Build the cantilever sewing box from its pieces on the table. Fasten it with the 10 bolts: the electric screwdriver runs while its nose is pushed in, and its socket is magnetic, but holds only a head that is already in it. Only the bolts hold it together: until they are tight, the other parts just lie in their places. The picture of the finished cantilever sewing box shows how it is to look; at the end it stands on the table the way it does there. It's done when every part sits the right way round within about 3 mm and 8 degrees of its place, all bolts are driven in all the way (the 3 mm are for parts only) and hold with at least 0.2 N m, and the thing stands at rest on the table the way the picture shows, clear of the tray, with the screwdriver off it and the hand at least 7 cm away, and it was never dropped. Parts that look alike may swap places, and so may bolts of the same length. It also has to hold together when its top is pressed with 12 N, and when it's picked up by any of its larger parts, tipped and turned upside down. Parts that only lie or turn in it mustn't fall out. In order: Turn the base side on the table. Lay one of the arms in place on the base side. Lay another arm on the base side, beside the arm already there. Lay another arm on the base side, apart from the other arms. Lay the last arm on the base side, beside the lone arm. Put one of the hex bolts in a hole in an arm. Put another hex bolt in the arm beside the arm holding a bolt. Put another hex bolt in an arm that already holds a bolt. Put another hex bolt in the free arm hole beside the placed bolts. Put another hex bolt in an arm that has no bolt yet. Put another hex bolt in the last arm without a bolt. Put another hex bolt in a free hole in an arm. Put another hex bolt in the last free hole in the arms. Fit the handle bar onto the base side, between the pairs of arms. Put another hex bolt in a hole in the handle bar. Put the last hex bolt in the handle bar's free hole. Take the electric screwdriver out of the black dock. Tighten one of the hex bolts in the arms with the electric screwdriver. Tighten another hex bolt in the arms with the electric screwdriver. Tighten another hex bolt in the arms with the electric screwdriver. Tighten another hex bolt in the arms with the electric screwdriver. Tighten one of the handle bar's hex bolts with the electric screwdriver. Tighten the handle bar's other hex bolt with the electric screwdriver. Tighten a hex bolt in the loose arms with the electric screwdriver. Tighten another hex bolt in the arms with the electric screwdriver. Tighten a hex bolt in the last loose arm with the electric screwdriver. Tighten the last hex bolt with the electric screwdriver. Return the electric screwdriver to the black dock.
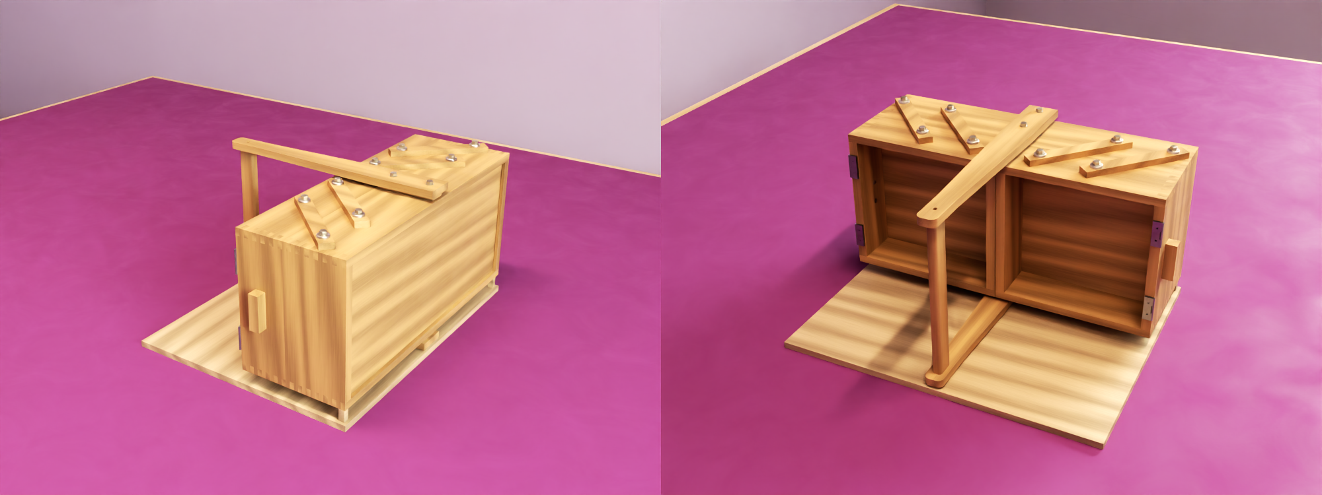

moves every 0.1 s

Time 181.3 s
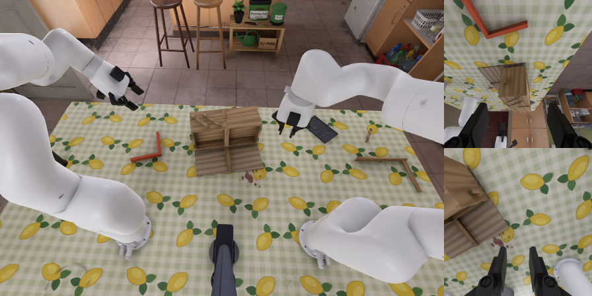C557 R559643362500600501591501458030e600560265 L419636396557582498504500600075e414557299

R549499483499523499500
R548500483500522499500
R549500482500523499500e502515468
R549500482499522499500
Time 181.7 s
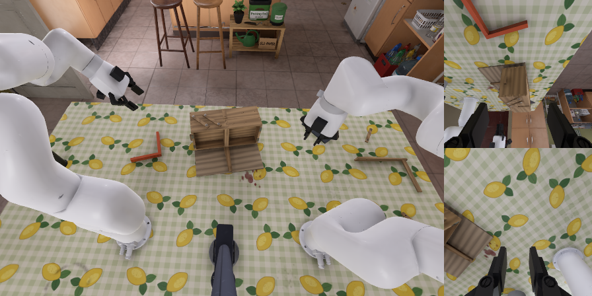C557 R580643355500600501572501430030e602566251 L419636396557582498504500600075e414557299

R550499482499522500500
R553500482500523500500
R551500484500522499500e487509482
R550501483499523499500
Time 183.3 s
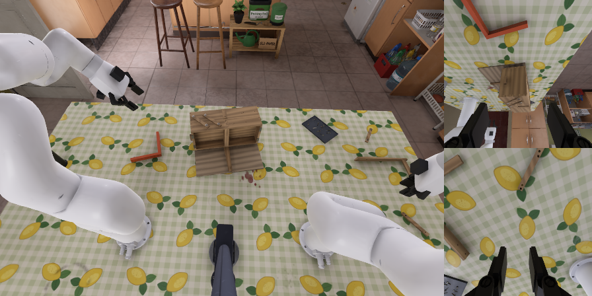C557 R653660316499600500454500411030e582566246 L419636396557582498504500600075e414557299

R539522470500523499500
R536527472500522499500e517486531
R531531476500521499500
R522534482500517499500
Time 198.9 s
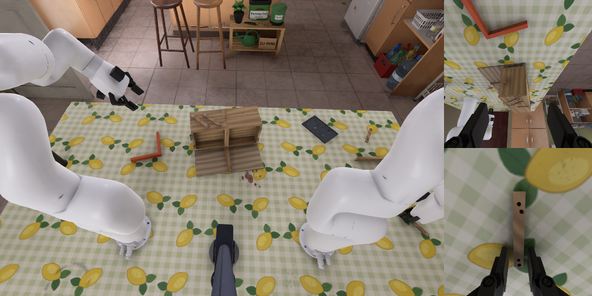C557 R673694303500600500417500444026e599561303 L419636396557582498504500600075e414557299

hold
hold
R500500500500500500474
hold
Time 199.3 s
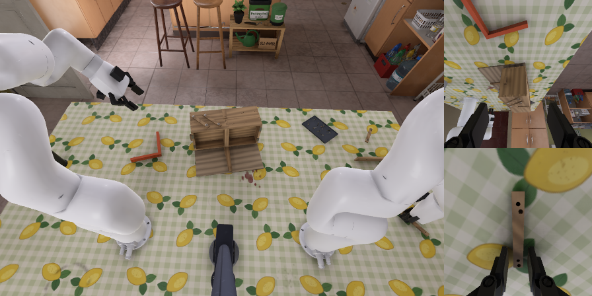C557 R673694303500600500417500444026e599561303 L419636396557582498504500600075e414557299

hold
hold
hold
hold
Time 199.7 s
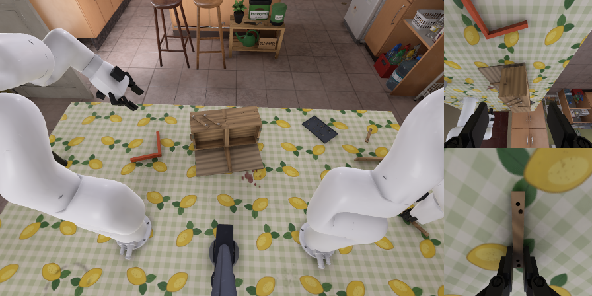C557 R673694303500600500417500444012e599561303 L419636396557582498504500600075e414557299

hold
hold
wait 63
R501499500 L501500500500501499500
R501497500 L503500500
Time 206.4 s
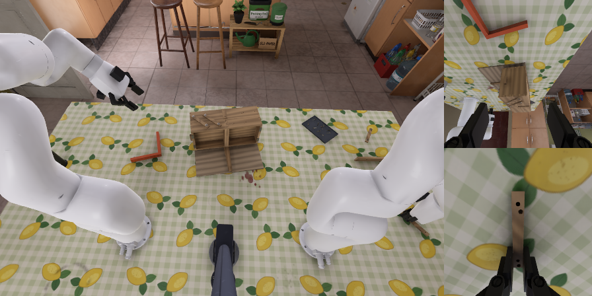C557 R673694303500600500417500444012e599561303 L419636396557582498504500600075e414557299

R501492500 L508499500501501497500
R499484501500499501500 L517498501502502494500
R497479502500498503500e492491455 L524497501502504491500
R495476504500497505500 L529497501503505489460
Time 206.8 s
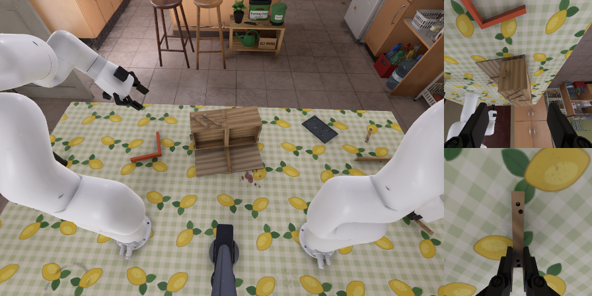C557 R673688304499600500418499442012e596558293 L426636396563577497508497600075e414557300

R495470505501496506500 L532496502504505487460
R496463506501495506500 L536496502505505486460
R495456509501493507500 L542497501506505484460
R492452512500491510500 L549497502507506481500
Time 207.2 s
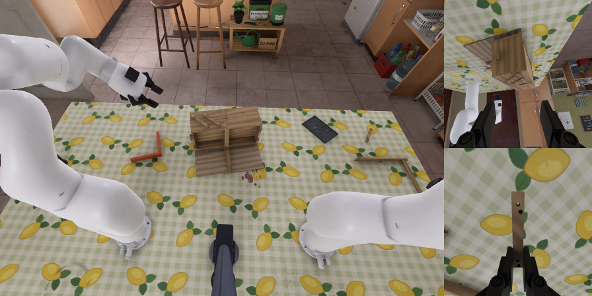C557 R671677306493600501422495438012e594559266 L438634397575566497513490599059e415557301

R492447515501490511500e498505482 L554496503508506479500
R491447518502490512500 L551493504509505479500
R490447518503490512500 L550492504510504478500
R487448519503490512500 L551495503510504478500
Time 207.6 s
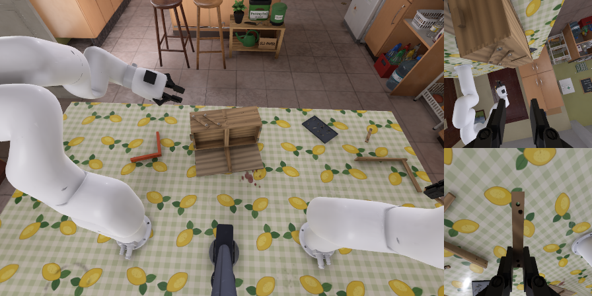C557 R668656311479598501432486428012e593560260 L459632398590543496516474595033e418558307

R486449518503490512500e507499505 L552496503510503478500
R484451519503490512500 L551495504510502479500
R479455522504491512500 L547495503509501481500e515507520
R473460525505491512500 L538495502507500484500
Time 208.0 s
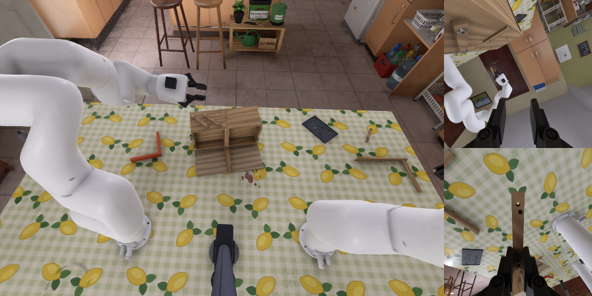C557 R660633319463593501446480418012e595560262 L484630399599512495510455589033e423561316

R467470527505491511500 L524495503505499488500
R463478529505491511500 L515498501503500493500
R459487529505491512500 L506498500
R456491529506491512500e505502498
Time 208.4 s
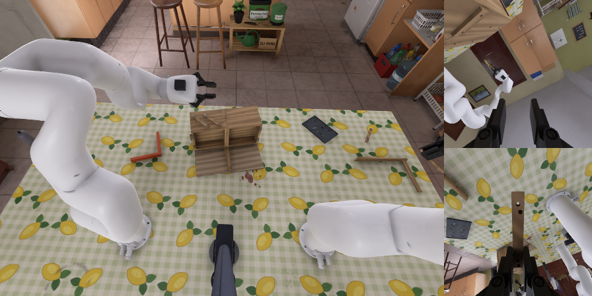C557 R646624330449586502460478411012e597560264 L491628400600501495504450586033e425562319

R452494528507491511500
R452495526507492510500 L500500500
R450497526507492511500
R451499525507493511500
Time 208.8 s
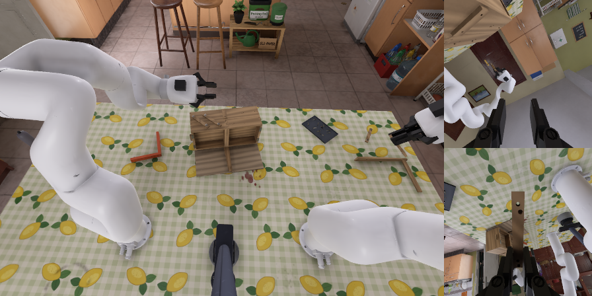C557 R626622341437577502475482405012e598561261 L491628400600501496504450586033e425562319

R452500525508494511500
R451499527508494510500e506502498
R451499528508493510500
R453499530508494510500
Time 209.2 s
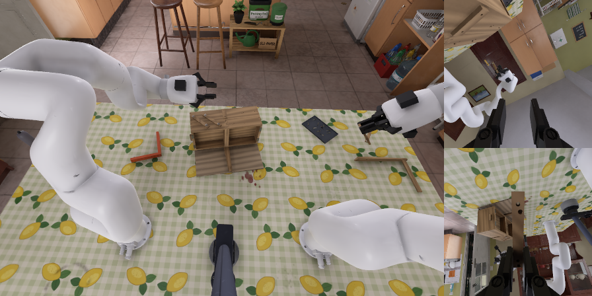C557 R609622351427568503485487402012e600562261 L491628400600501496504450586033e425562319

R454500529509495511500
R454501526509495511500e506499509
R453501524509495511500
R452500524509495511500
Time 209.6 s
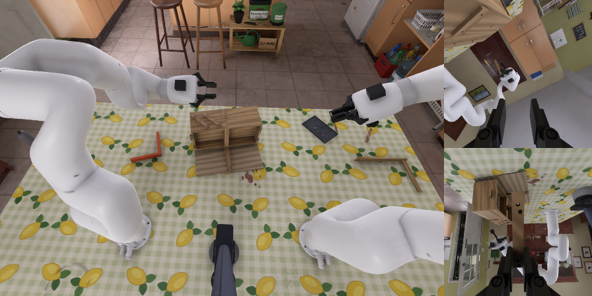C557 R590622362418556503495498400012e602561266 L491628400600501496504450586033e425562319

R452499524509496510500
R450497526510496510500
R451497527510497511500
R452498528510497511500
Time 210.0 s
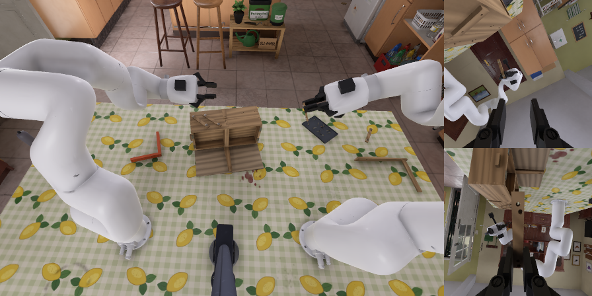C557 R567620373409542503502512401012e601559274 L491628400600501496504450586033e425562319

R451500526509498511500e492496527
R450500522510498510500
R451501518510499510500
R448501516510498510500
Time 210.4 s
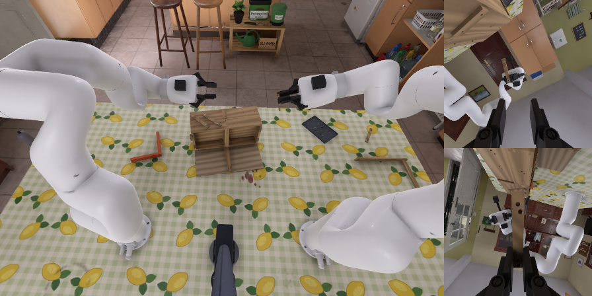C557 R546620382404528503504526403012e596557285 L491628400600501496504450586033e425562319

R450501516510499511500
R450501517510499511500
R450502517510500510500
R449501517511500510500
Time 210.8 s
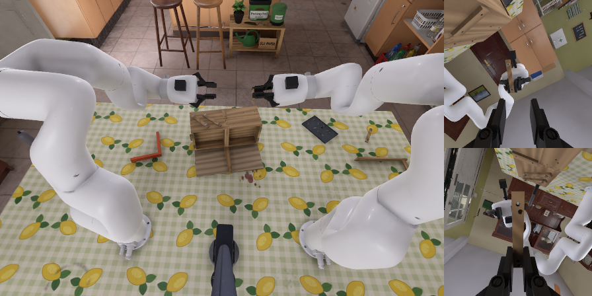C557 R529620388401515503502537407012e585557296 L491628400600501496504450586033e425562319

R455500514509500510500
R462500511508500508500
R474500507506501506500
R485500504
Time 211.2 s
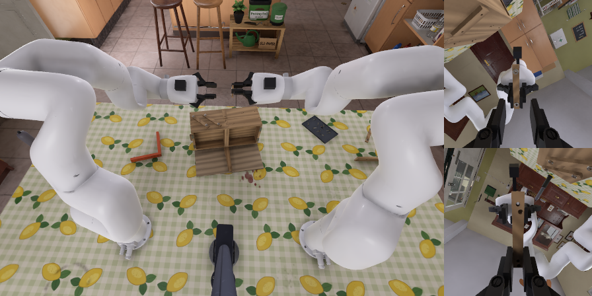C557 R510620393400502503498549413012e574560303 L491628400600501496504450586033e425562319

R494500502501501502500
hold
hold
hold
hold
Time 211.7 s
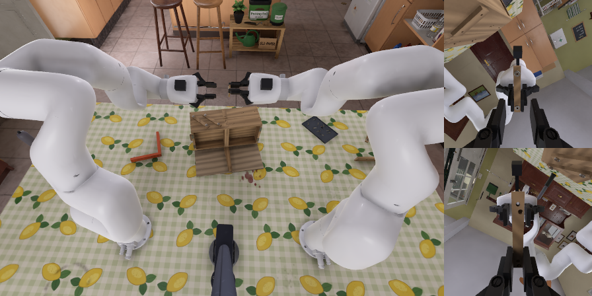C557 R508620394400500504496550414012e574560304 L491628400600501496504450586033e425562319

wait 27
L501500500500500500493
L503500500
L508500500
L515501500
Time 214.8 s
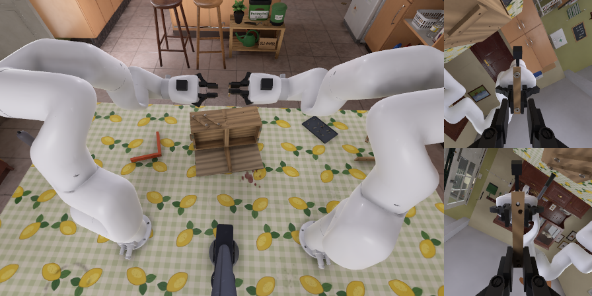C557 R508620394400500504496550414012e574560304 L493628400600501496504450586026e426562319

L520501499500501501500
L522501498
L519500499
L516501498
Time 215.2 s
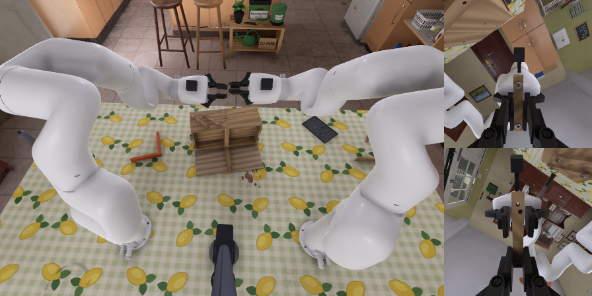C557 R508620394400500504496550414012e574560304 L502629399600502494506450586026e428562319

L509500500
L505500500
hold
hold
L500500500500500501481
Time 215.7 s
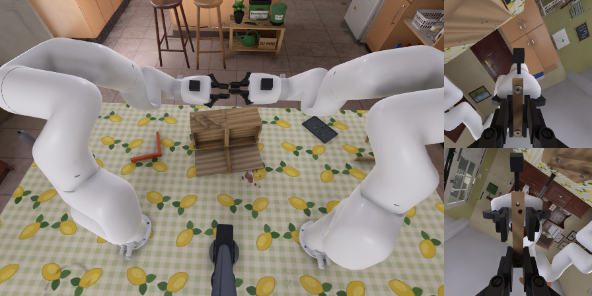C557 R508620394400500504496550414012e574560304 L503629399600502495505450586026e428563319

hold
hold
hold
hold
hold
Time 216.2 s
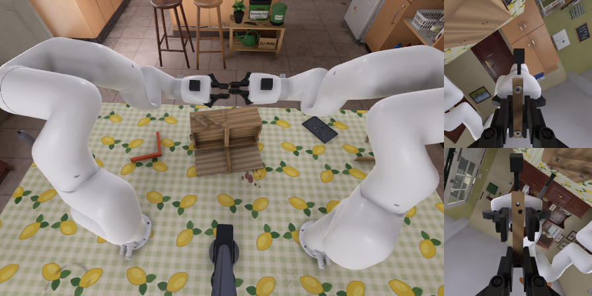C557 R508620394400500504496550414012e574560304 L503629399600502495506450586026e428562319

hold
hold
hold
hold
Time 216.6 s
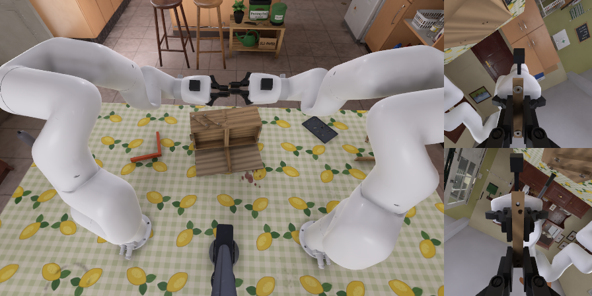C557 R508620394400500504496550414012e574560304 L503629399600502495506450586012e428562319

hold
hold
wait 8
R500500500500500500515
R500500500500500500514
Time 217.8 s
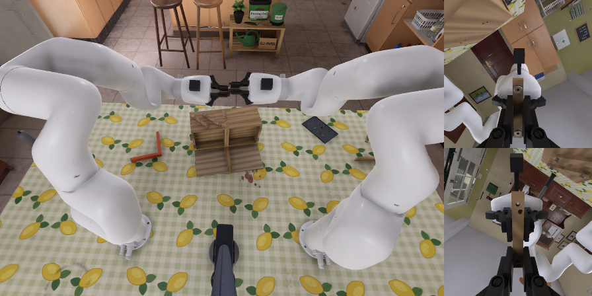C557 R508620394400500504496550414012e574560304 L503629399600502495506450586012e428562319

hold
hold
hold
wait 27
R501500501
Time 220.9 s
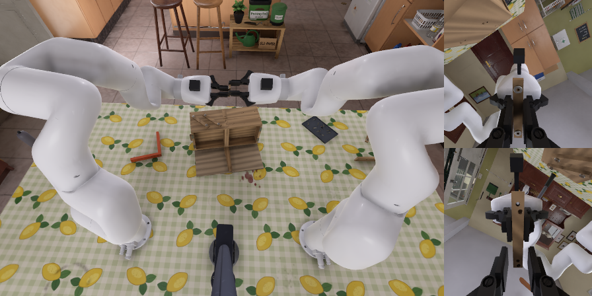C557 R508620394400500504496550414026e574560304 L503629399600502495506450586012e428562319

R503499501 L499501500
R510500500500500499500 L499504499502500501500
R521500499501500497500 L501508498505500504500
R533503500502500495500 L504511496510501508500
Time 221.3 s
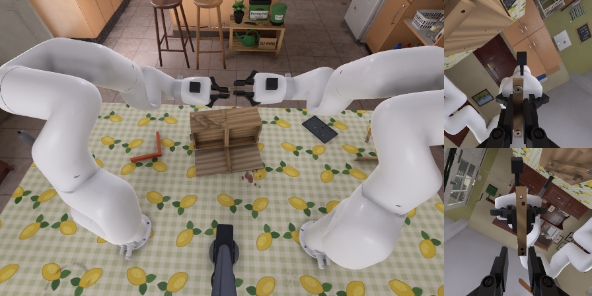C557 R514620394400503504498551414026e575559303 L503631398600506495508446584012e428562319

R542506500502500492500 L507511496516502514500
R549511500502500489500 L508511496521504519500
R552513500504499487500 L510509496524506522500
R552517499504498485504 L510509497525508524500
